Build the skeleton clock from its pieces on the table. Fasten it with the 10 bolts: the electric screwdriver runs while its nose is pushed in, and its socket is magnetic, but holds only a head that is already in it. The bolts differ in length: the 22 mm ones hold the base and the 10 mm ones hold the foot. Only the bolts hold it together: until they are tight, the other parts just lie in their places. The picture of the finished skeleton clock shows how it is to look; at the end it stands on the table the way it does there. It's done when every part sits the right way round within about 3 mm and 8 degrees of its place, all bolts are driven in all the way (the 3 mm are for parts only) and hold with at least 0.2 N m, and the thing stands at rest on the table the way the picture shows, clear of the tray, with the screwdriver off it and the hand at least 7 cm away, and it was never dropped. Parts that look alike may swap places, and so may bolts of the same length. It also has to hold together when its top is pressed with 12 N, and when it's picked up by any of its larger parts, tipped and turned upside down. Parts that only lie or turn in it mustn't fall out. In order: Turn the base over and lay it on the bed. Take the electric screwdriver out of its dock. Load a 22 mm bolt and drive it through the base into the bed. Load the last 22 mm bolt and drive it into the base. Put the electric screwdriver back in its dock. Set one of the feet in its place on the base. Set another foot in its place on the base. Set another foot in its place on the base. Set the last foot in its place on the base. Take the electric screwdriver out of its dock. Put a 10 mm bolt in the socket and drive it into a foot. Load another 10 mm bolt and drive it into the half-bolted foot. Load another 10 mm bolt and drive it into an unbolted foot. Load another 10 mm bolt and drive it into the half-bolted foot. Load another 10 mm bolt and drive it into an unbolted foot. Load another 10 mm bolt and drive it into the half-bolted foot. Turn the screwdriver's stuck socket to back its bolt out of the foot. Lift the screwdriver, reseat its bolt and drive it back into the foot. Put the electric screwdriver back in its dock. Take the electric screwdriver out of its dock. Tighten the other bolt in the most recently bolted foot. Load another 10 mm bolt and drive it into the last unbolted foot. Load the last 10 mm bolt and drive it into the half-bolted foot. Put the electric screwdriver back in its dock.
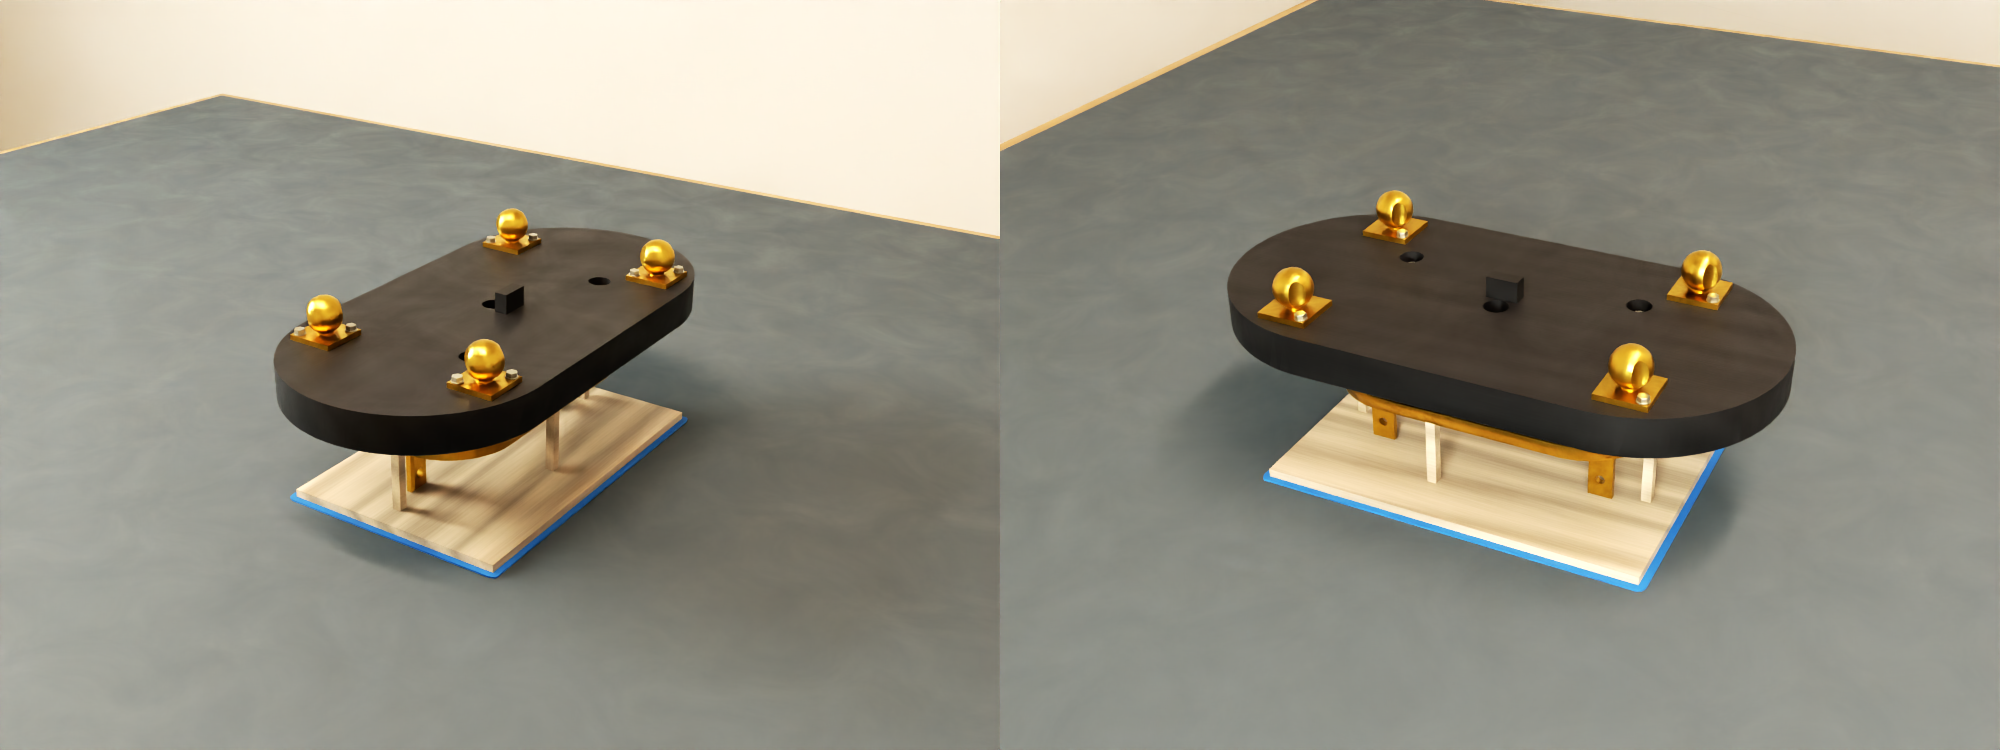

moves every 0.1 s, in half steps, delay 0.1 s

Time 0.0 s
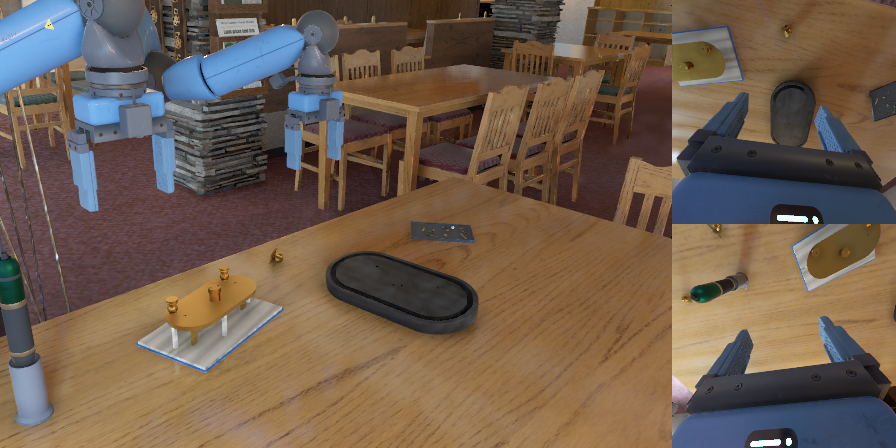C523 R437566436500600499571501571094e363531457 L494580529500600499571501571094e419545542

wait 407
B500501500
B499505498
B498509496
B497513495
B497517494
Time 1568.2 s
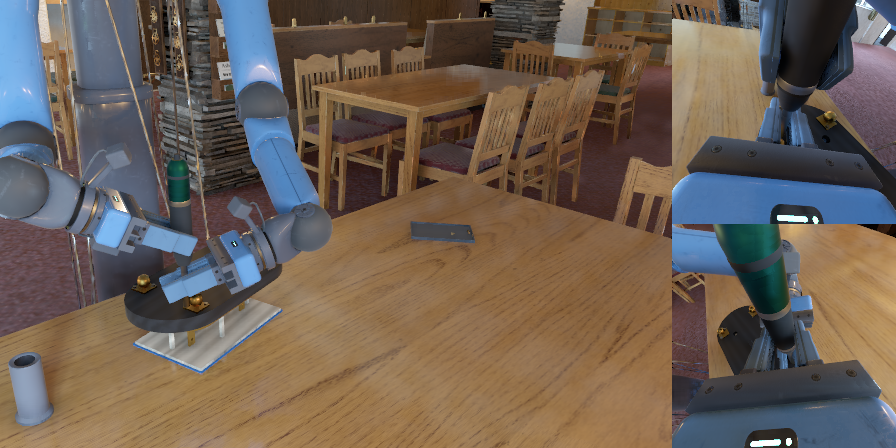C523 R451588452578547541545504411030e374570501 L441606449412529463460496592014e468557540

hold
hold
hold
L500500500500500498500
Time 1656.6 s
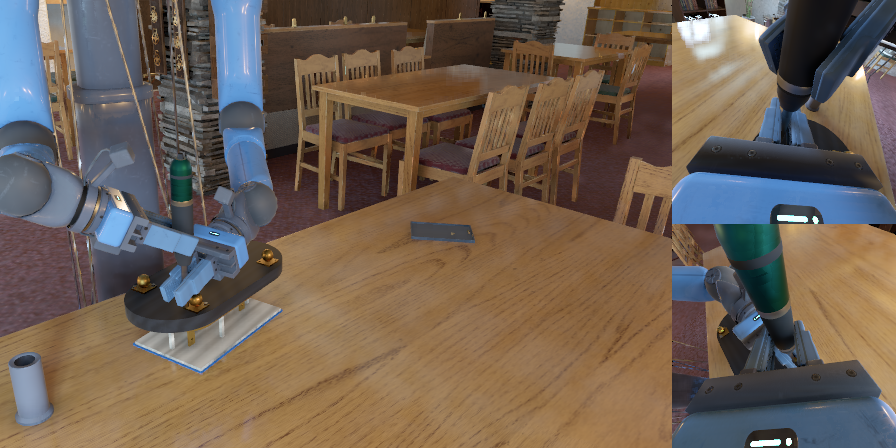C523 R451588453577548542546504411030e374569501 L445606445458529414410496543014e454572571

R502498500498500502500 L502500502498498500500
hold
hold
hold
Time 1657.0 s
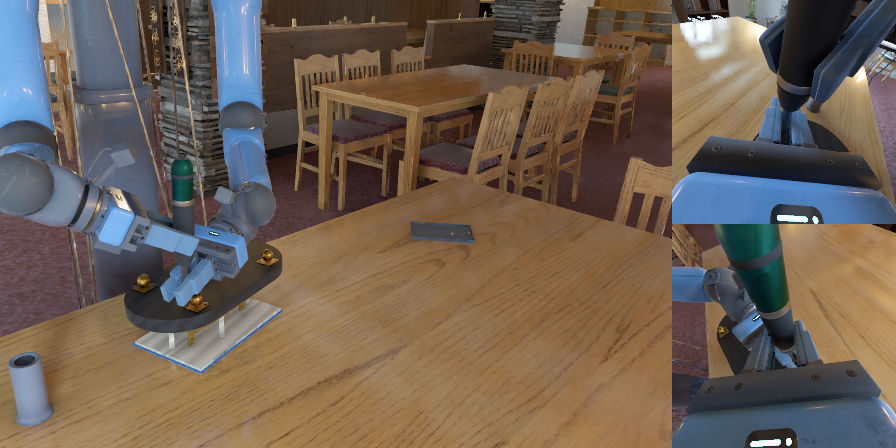C523 R451588453577549542546504411030e374569501 L445606445459529413409496542014e454572572

hold
hold
hold
hold
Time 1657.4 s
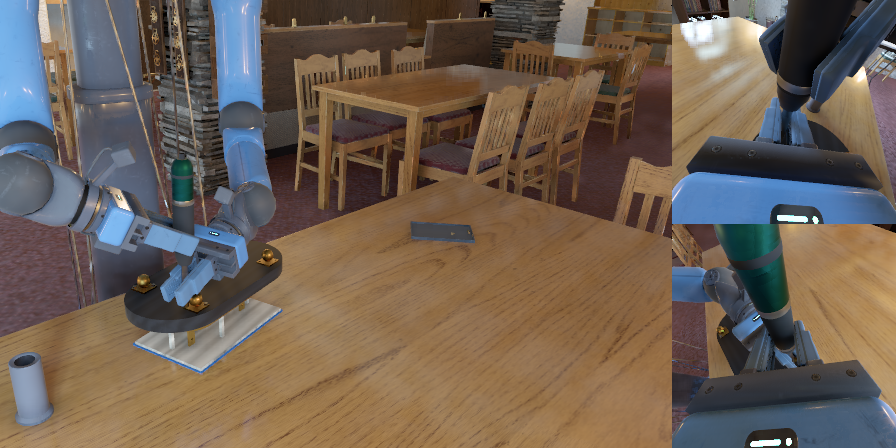C523 R451588453577549541546504411030e374569501 L445606445459528413409496542014e454572572

hold
hold
hold
hold
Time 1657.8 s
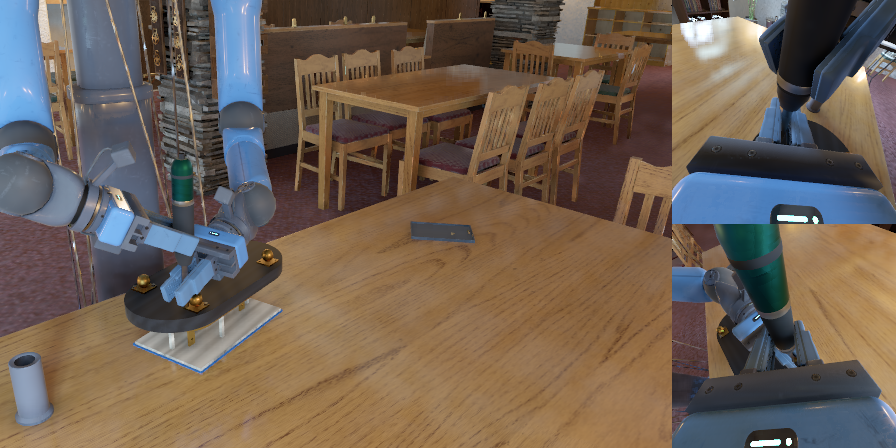C523 R451588453577549542546504411030e374569501 L445606445459529413409496542014e454572572

hold
hold
hold
hold
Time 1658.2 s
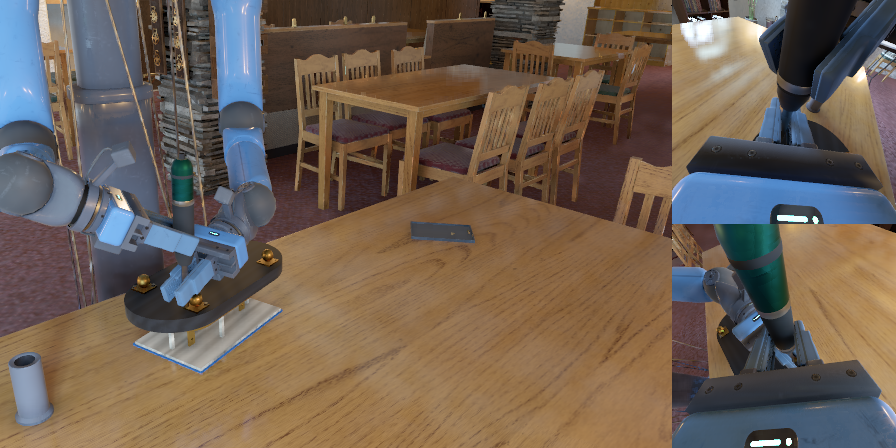C523 R451588453577549542546504411030e374569501 L445606445459528413409496542014e454572572

hold
hold
hold
hold
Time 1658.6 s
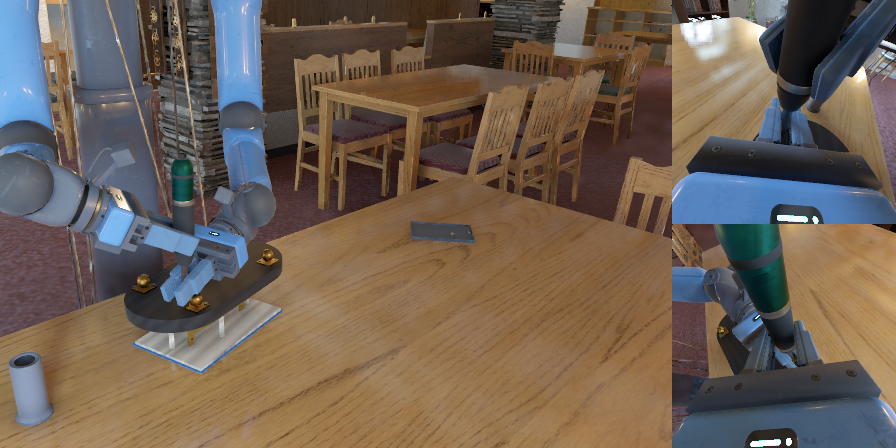C523 R451588453577549542546504411030e374569501 L445606445459528413409495542014e454572572

hold
hold
hold
hold
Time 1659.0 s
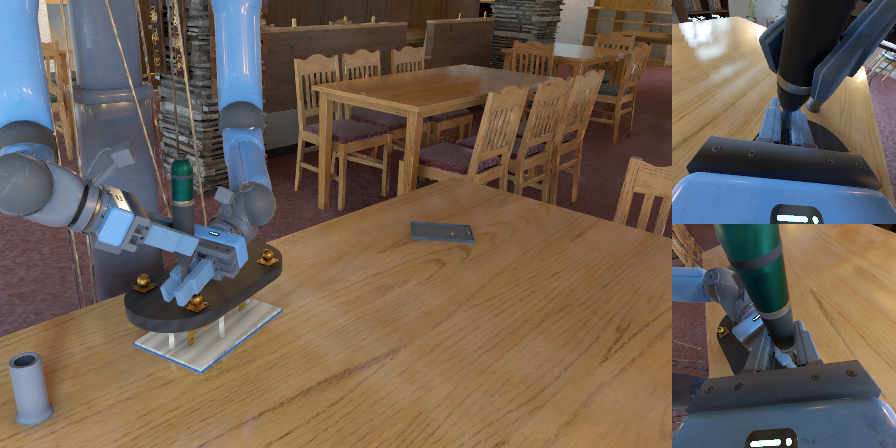C523 R451588453577549542546504411030e374569501 L445606445459529413409495542014e454572572

hold
hold
hold
hold
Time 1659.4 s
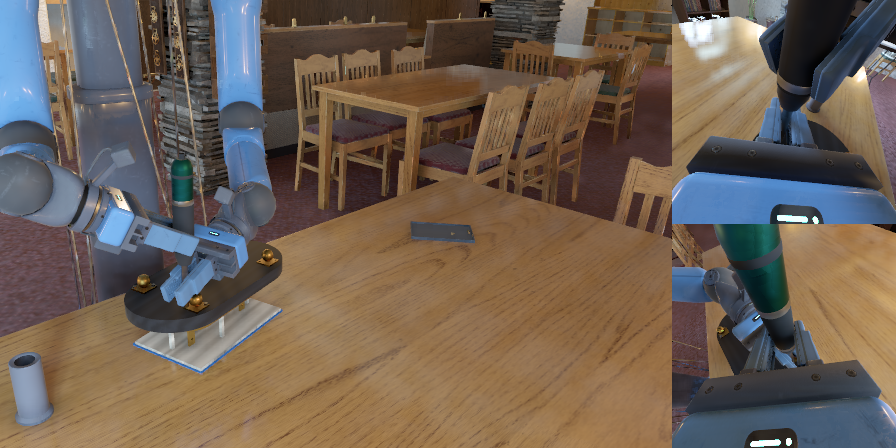C523 R451588453577549542546504411030e374569501 L445606445459529413409496542014e454572572

hold
hold
hold
hold
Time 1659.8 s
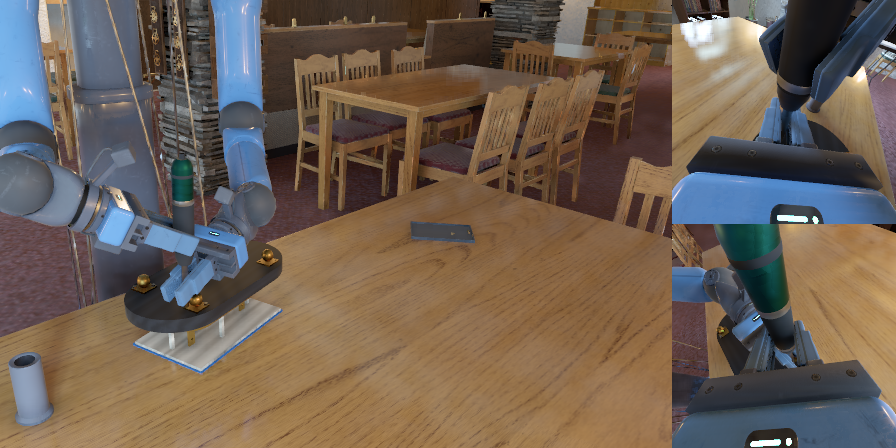C523 R451588453577549542546504411030e374569501 L445606445459529413409496542014e454572572

hold
hold
hold
hold
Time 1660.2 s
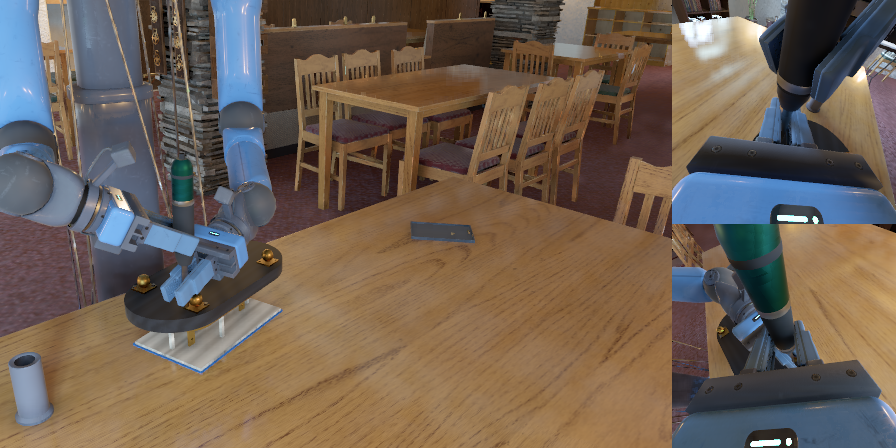C523 R451588453577549542546504411030e374569501 L445606445459529413409495542014e454572572

L500500502500500500515
L500500502500500500505
R500498500
L498500502500510498500
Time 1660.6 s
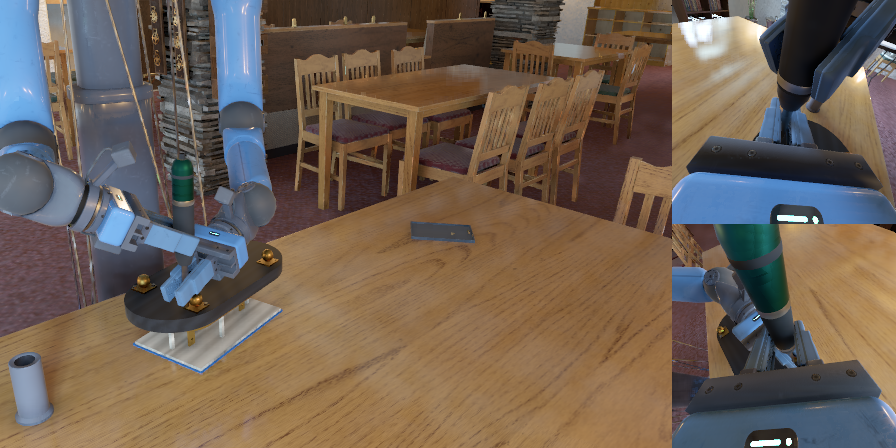C523 R451588453577549542546504411030e374569501 L445606445459528413409495542015e454572572

L494500503500526498500
L493498505498536500500
L491496505498540500500
L491498505500540500500
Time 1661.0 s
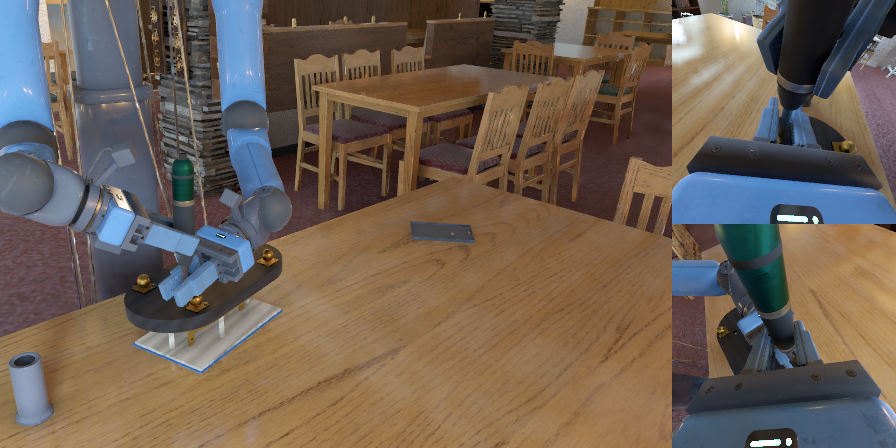C523 R451588453577549541546504411030e374569501 L444606446443528423419496559019e457571567

L491498507500538500500
L493500509500538500500
R500500502498500500500 L493500509502540500500
L495498509502540500500
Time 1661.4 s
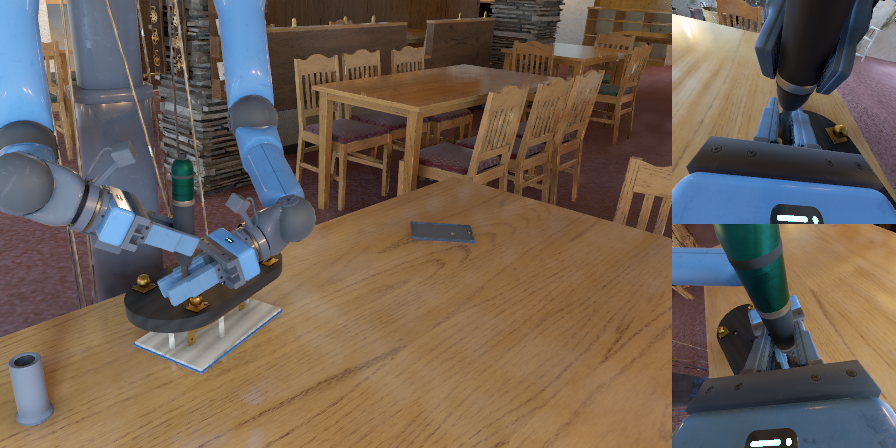C523 R451588453577549541546504411030e374569501 L442606447423527443440497580019e462566554

L495498509500538498500
L495498507500528500500
hold
hold
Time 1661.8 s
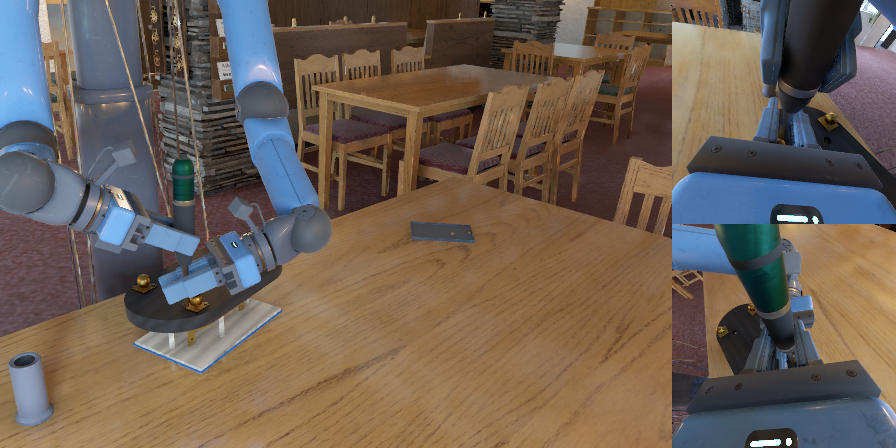C523 R451588453577549541546504411030e374569501 L441606449411527462460497592019e468557540

L500500502500500498481
hold
hold
hold
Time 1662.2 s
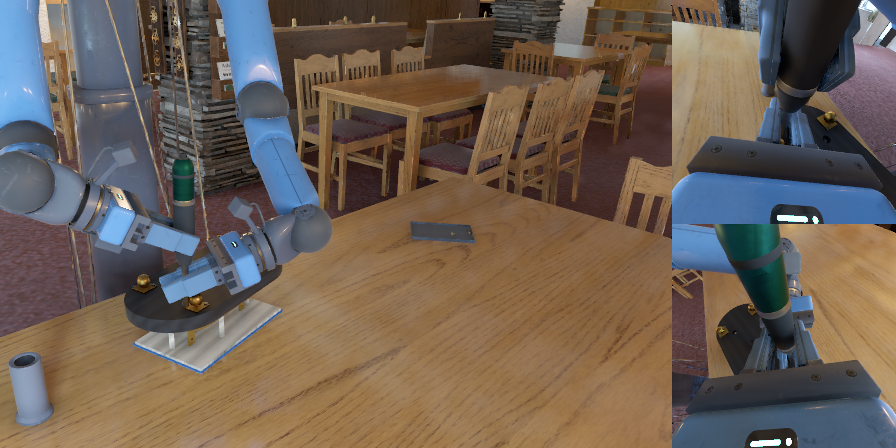C523 R451588453577549541546503411030e374569501 L441606449412528463460497592014e468557539

hold
hold
hold
hold
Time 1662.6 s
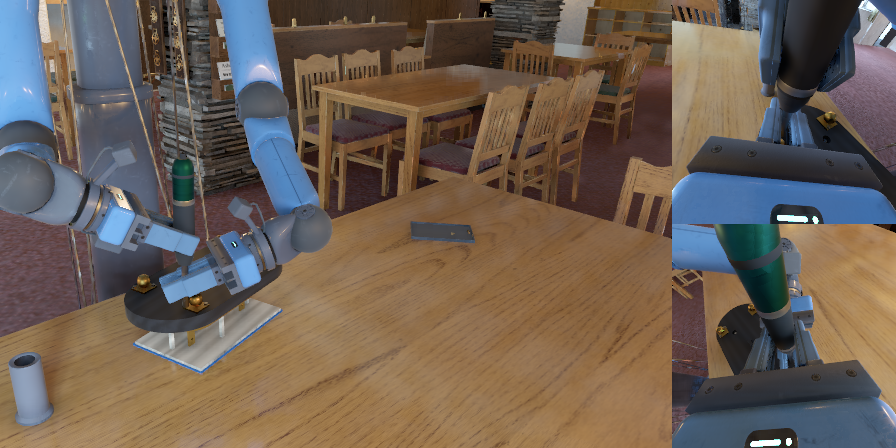C523 R451588453577549541546503411030e374569501 L441606449412528463460497592014e468557539

hold
hold
hold
hold
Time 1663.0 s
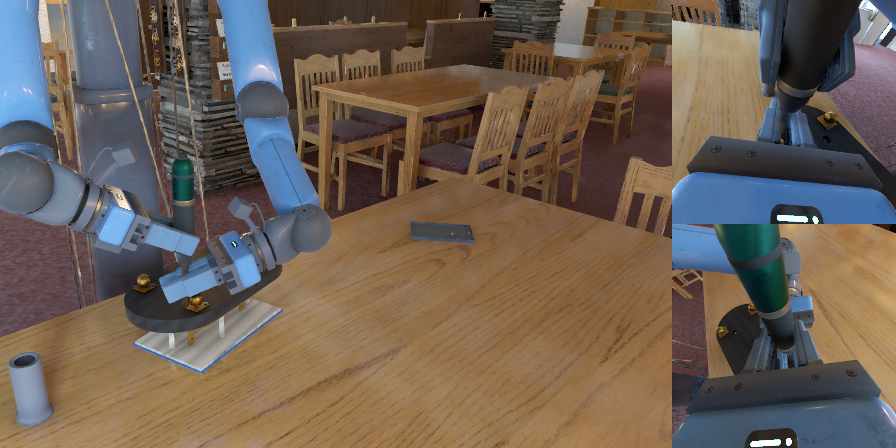C523 R451588453577549541546503411030e374569501 L441606449412528463460497592014e468557540

hold
hold
hold
hold
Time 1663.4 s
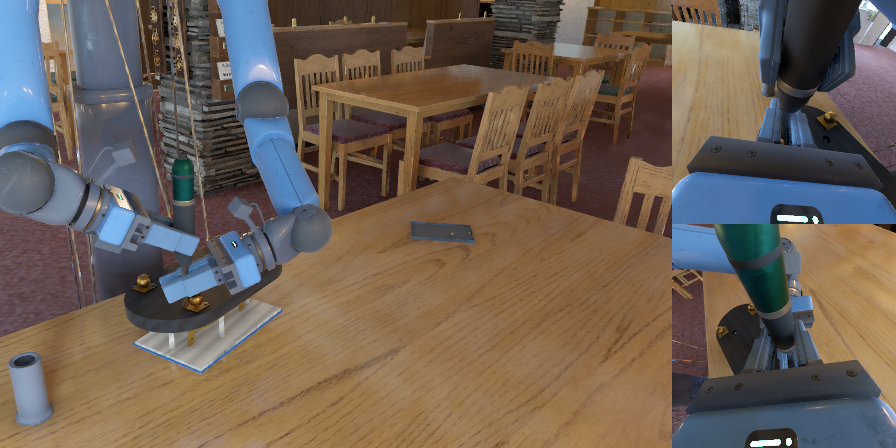C523 R451588453577549541546503411030e374569501 L441606449412528463460497592014e468557540

hold
hold
R498500500
R496498499501500496500 L500498498502498498500
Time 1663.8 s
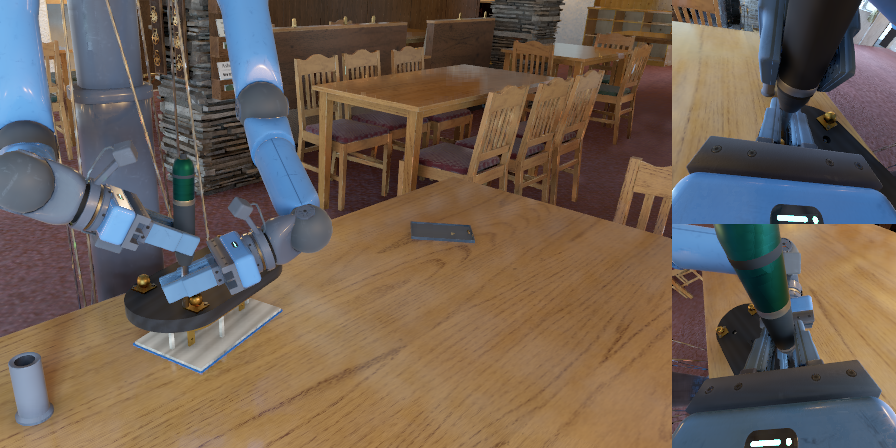C523 R451588453576550541546503411030e374569501 L441606449412528463460497592014e468557540

R496498501499500496500 L500498498500496498500
R499500508492500501500 L500498500494494501500
L500498500494494503500
R500500502500500500500 L500498498500494502500
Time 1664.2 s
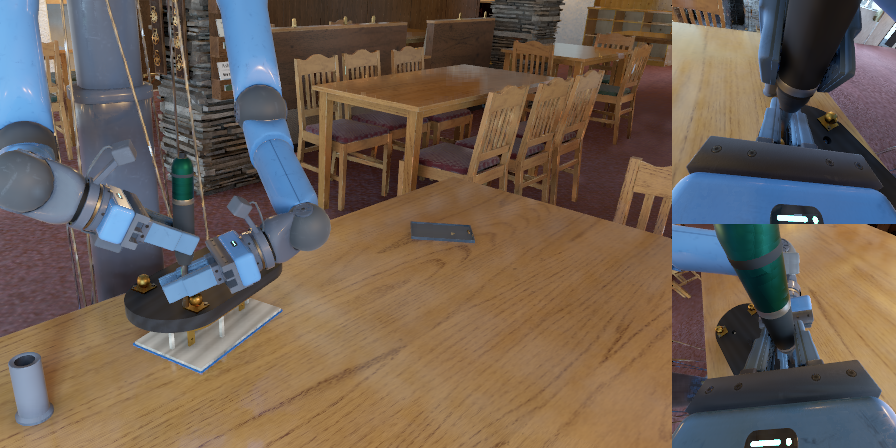C523 R451588453577550540545501411030e374570502 L441606449413528459457499590014e468559542

R495500497506500497500 L499500496504494499500
R493498495507500493500 L499500496504494497500
R494498501501500496500 L500500498500494498500
R501500508492500501500 L500498500494494503500
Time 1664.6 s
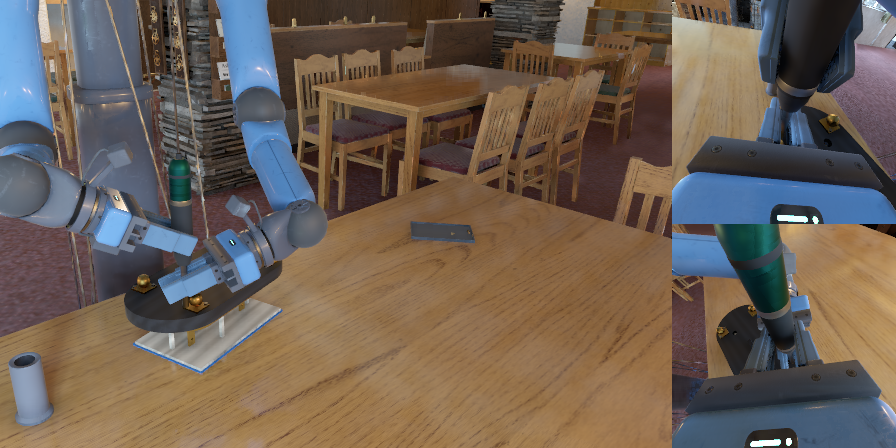C523 R451588453578547541545503411030e374570502 L441606448415530457454497589014e466560544

R503500510492500503500
R502500502500498502500 L500500498502496502500
R497498496506498499500 L498500498506494499500
R493498495505500493500 L498500498504494497500
